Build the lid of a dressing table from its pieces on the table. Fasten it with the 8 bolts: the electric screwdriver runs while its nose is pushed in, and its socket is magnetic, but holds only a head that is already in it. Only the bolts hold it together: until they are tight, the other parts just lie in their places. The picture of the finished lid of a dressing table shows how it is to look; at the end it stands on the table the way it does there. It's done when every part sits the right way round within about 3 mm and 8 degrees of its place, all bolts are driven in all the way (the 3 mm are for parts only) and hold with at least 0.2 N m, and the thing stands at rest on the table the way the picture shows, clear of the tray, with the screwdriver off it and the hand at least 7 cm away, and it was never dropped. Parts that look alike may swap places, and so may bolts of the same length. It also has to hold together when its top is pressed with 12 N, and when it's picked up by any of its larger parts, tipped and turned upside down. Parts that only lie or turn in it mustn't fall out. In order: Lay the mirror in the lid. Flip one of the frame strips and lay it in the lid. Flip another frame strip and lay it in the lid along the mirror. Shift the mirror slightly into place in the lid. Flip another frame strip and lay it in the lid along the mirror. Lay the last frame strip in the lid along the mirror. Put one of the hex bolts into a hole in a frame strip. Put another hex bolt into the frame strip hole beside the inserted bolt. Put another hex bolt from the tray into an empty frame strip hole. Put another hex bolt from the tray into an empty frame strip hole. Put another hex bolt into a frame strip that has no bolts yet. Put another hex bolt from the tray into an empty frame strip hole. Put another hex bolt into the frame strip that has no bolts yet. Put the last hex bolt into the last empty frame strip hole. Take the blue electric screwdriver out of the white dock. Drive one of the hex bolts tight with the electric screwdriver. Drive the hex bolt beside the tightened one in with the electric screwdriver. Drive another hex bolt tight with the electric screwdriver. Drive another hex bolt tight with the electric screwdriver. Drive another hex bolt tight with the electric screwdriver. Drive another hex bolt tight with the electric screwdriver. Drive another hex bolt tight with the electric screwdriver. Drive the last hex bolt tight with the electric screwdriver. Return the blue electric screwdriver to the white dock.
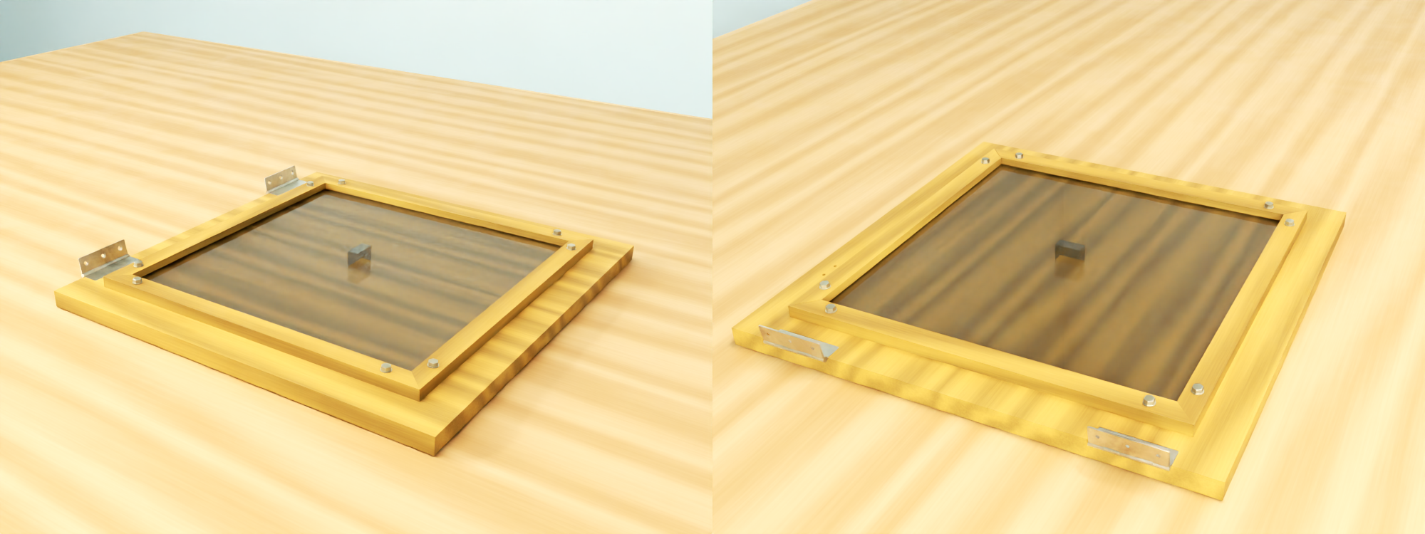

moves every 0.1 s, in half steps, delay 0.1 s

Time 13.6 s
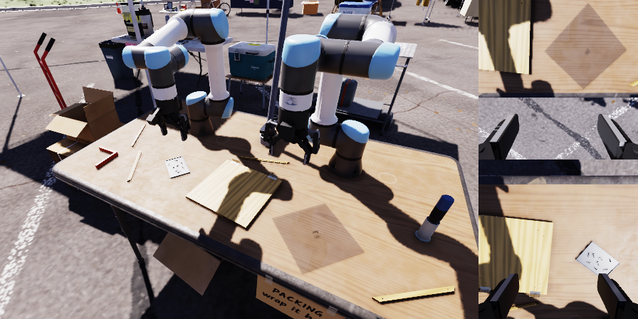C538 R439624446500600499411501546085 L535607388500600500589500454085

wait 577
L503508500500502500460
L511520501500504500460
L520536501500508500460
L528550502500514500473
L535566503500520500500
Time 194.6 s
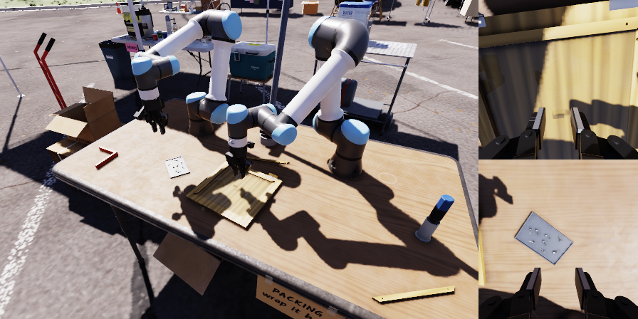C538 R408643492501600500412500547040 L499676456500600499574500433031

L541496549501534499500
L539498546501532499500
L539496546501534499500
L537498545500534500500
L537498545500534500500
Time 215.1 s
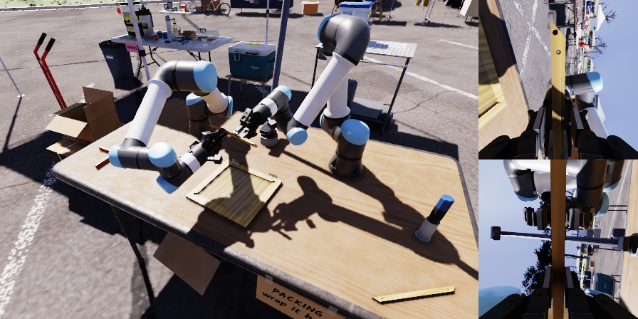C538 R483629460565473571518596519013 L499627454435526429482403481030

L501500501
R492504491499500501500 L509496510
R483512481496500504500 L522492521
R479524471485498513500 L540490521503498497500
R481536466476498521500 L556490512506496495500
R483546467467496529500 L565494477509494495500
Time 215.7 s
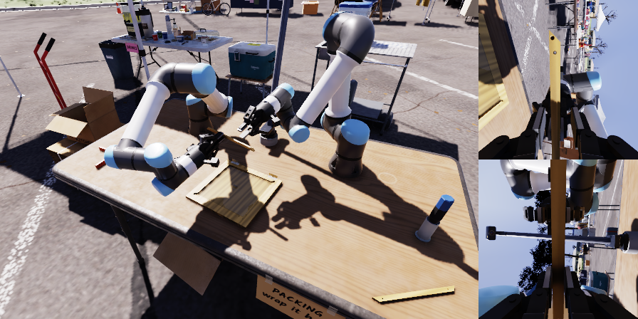C538 R480632456566480573514598514013 L504626457435527429482404480030

R486554467460496536500 L569504439510490491500
R489552467455496540500 L568510420513488488500
R489550470454496539500 L567512419516488488500
R489550470454496539500 L567514416516486488500
R490550471454496539500 L567516416518486487500
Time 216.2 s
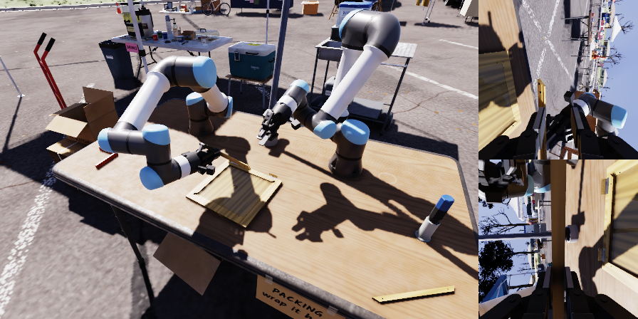C538 R476646447561527574483596479013 L522627442444539427476408469030

R490548471453496537500 L570518416518484487500
R492546473451496538500 L572520419518484487500
R489546472451496538500 L574522423521484487500
R489546470450494537500 L575524425522484488500
R489548470450494537500 L573524426522484488500
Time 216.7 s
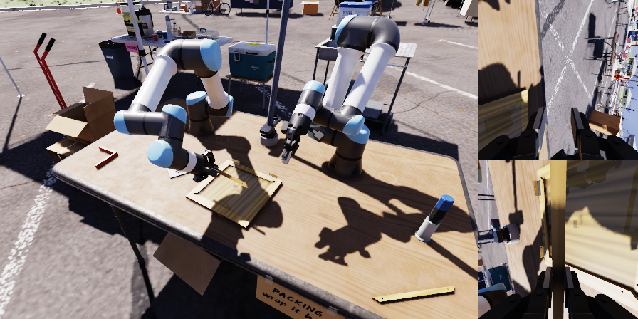C538 R473659439542572555456569443013 L541633419459557429472418450030

R489550470451496536500 L575522428522482488500
R489554470451496536500 L578524428522482488500
R489558470450494534500 L579528426523482490500
R493552477457494530500 L576532429525482491500
R495546486466496522500 L577532431525482491500
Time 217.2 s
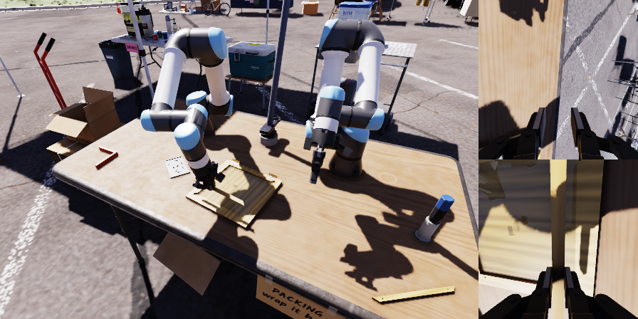C538 R470673430512597519445522420013 L562640399476575438474433430030

R498538491478498514500 L576530432523482490500
R497534497488500508500 L576528432523482493500
R500526500 L576530432523484493500
R500518503 L577534433523484493500
R500512503499498501500 L577534433524482494500
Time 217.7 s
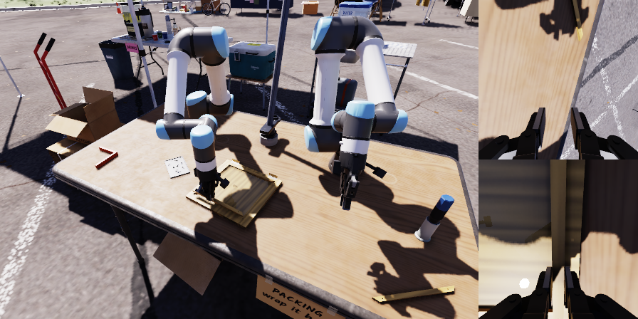C538 R469683428500600501444501417013 L583649380490588454482453413030

R500506500 L574532436523484496500
R500502500 L577534436521484497500
R500502500 L579534435521484497500
L579534435520486498500
L576534438518488500500
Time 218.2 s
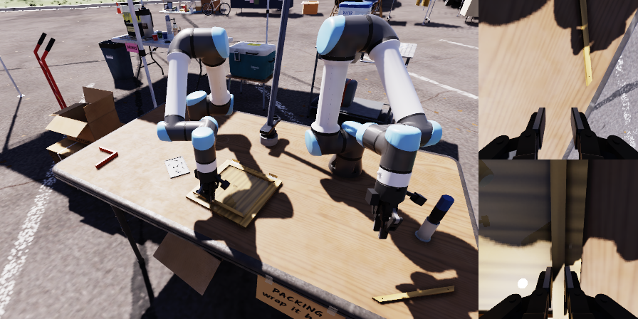C538 R469685428500600500445500417013 L604658362498597475496475403030

L576538435518486500500
L574536436517486498500
L574538436516488499500
L571540439514490501500
L555544453511492501500
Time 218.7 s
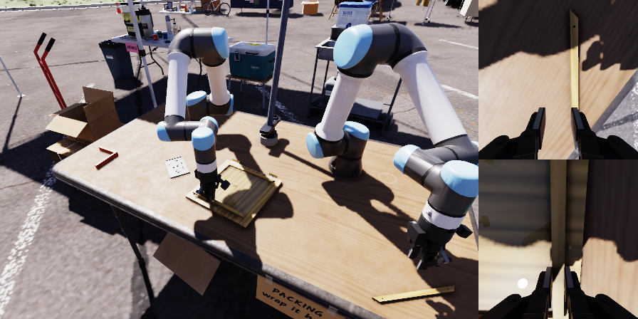C538 R469685428500600500445500417013 L625668345500600492508492401030

L537544469508494500500
L521540484
L509536495501498499500
L501526499
L500520500
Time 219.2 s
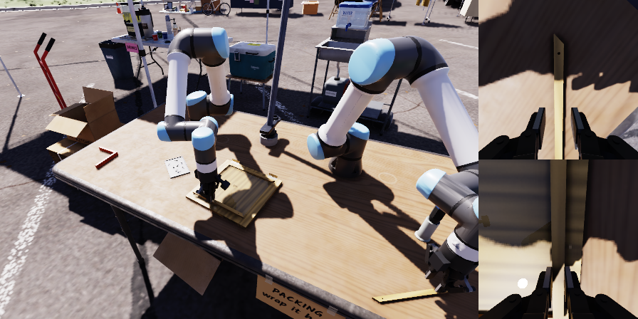C538 R469685428500600501445500417013 L635680337499600500513500401030

L500510500
L500506500
hold
L499502501
hold
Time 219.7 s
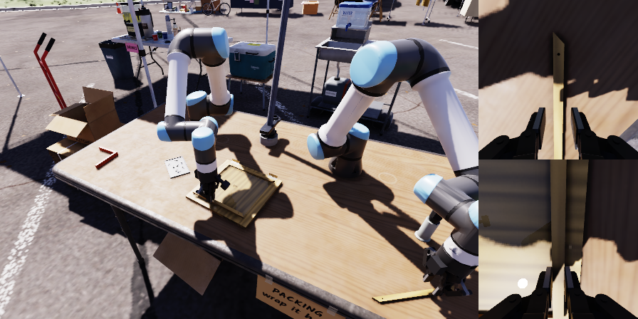C538 R469685428500600501445500417013 L635683337500600500513500401030

L500500500
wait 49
R501502499
R501504499
R501506499
R500506500499502499500
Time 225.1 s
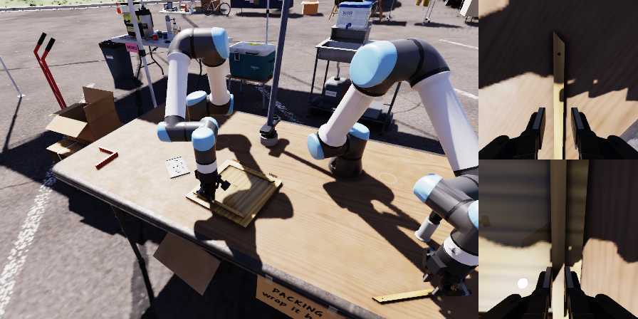C538 R469686428500600501445500417013 L635683337500600500513500401030

R500506500
R501504501
R501504501
hold
R500504500
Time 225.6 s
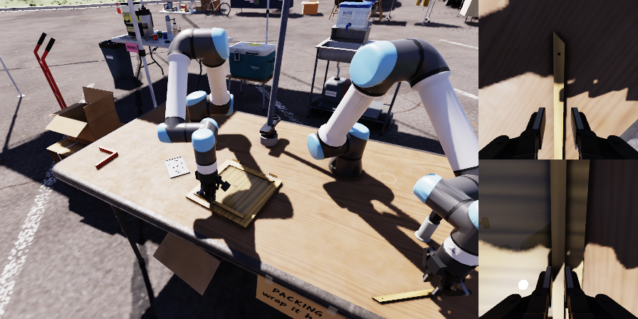C538 R470687428500600500444500417013 L635683337500600500513500401030

R500504500
R500504500
R500504500
hold
R500500500
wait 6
R500500500500500500515
R500500500500500500511
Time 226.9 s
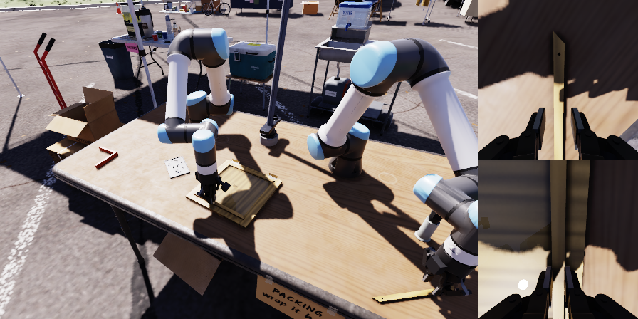C538 R469688428500600500444500417013 L635683337500600500513500401030

hold
hold
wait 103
L500502500
L500506500
L500514500
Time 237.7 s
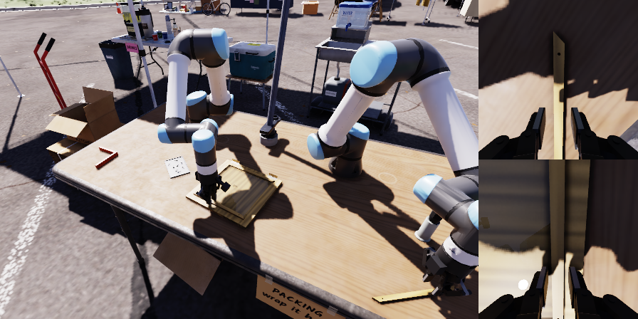C538 R469688428500600500444500417024 L635683337500600500513500401030

L500526500
L500534500
L500528500
L501516499
L500510500
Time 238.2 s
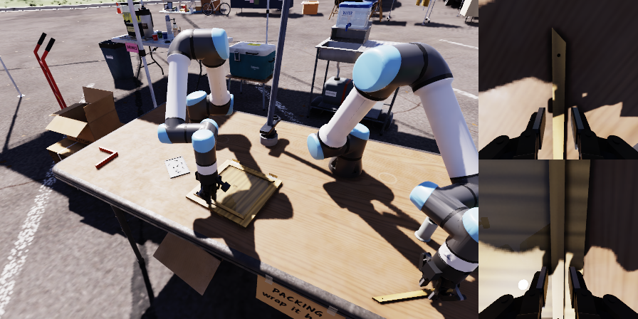C538 R469688428500600500444500417024 L635690337500600500513500401030

L500506500
L500504500
hold
hold
L500500500500502500478
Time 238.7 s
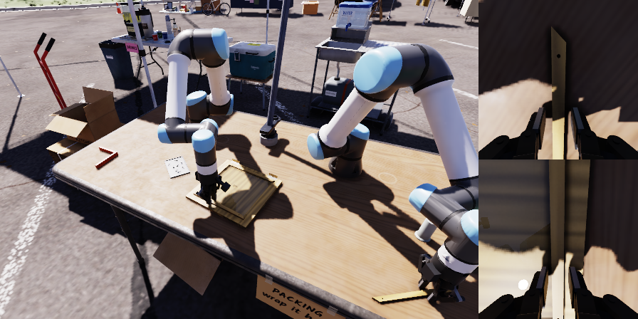C538 R469688428500600500444500417024 L635691337500600500513500401030

hold
hold
hold
hold
L500500500500500500494
hold
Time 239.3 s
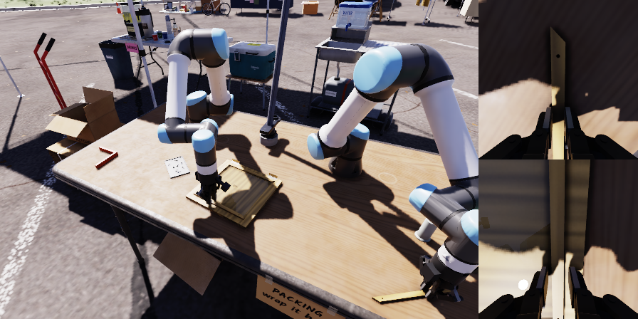C538 R469688428500600500444500417024 L635691337500600500512500401013

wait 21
R500498500 L500498500
R500484500 L500484500
R497468503501498501488 L499468501
R489454515503496506500 L491450508500506500500
R478450533507496510500 L478444517500514500500
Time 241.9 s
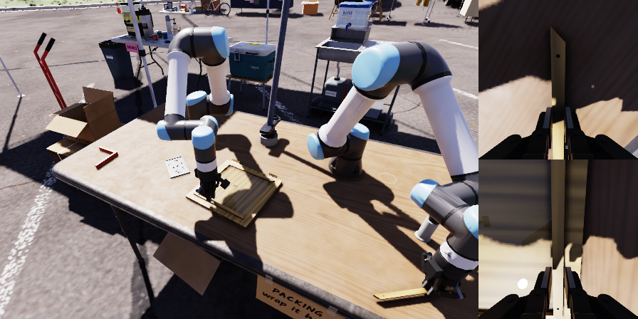C538 R469683429499600501445500416011 L635686337500600500511500401013

R462462556511494515500 L451450533500522500500
R446482578513490521500 L429472550501530499500
R440492586516486526500 L418486558501536499500
R440498586517486531500 L416496559500540500500
R440498586518486532500 L415498560500544500500
